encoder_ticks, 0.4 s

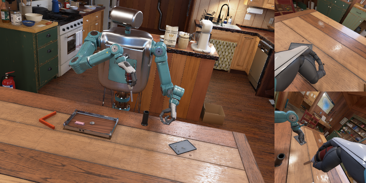R joints 73 6 -61 112 45 -85 40, 420 114 318, 7 16 -98, 65 74 17, 25, tips 15 25 124, 23 66 125, 6 66 124. L joints 6 19 21 114 37 -82 66, 471 335 124, 33 -71 -62, -59 -67 45, 0, tips 18 -39 106, 20 -52 108, 7 -45 63. Torso joints 319. Base. Camera 1722 295 911, -89 -9 -44, -16 98 12
2881,2118,1358,3321,2565,1082,2503,25,15,25,124,23,66,125,6,66,124,2112,2264,2282,3347,2475,1118,2795,0,18,-39,106,20,-52,108,7,-45,63,319,0,0,2048

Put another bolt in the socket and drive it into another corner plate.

2882,2118,1359,3322,2566,1081,2504,11,17,58,111,21,52,120,6,53,119,2163,2256,2259,3151,2898,1094,2473,0,19,-44,103,20,-47,105,7,-45,63,319,0,0,2048
